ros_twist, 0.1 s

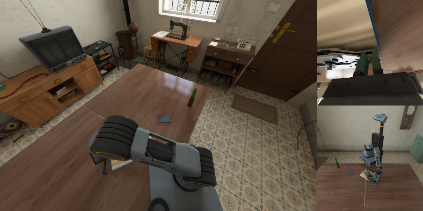R 251 438 45, 35 6 -94, -16 99 1, 14. Base. Camera 15 157 779, 61 -8 -78, -13 -99 0

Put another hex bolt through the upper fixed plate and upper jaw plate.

twist: {linear: {x: 0.000, y: 0.000, z: 0.000}, angular: {x: 0.00, y: 0.00, z: 0.00}}
gripper: {position: 0.029}
cmd_vel: {linear: {x: 0.000, y: 0.000}, angular: {z: 0.00}}
